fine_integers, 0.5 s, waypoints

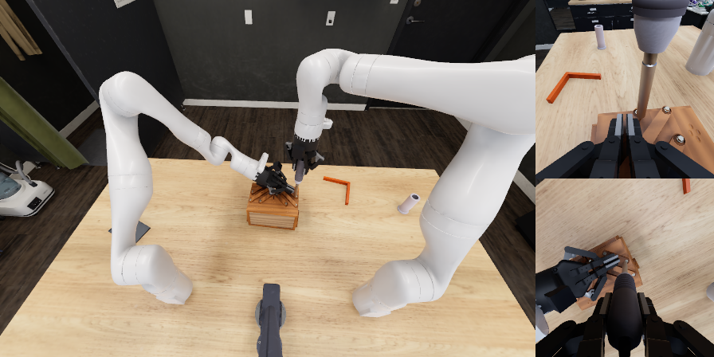R 387 -80 1080, 0 1 -100, -50 -86 -1, 29. L 414 -50 923, -15 -87 -47, -98 18 0, 3. Camera -84 4 1581, 64 4 -77, 6 -100 0
38748,-7977,107966,-30220,8163,120,2878,41376,-5004,92324,13953,-16650,8394,332

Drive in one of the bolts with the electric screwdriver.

38862,-8023,107407,-30308,8117,56,1942,41333,-5003,92334,13979,-16542,8378,489
